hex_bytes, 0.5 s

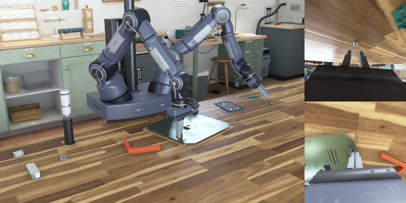R 103 564 1306, -1 100 0, -71 -1 -70, 1. L 626 554 1808, 65 71 -29, 45 -5 89, 25. Base. Camera 614, -1 31 95, 100 2 0

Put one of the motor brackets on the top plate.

8037FE831800800800FFF800800800800800800C66800800800
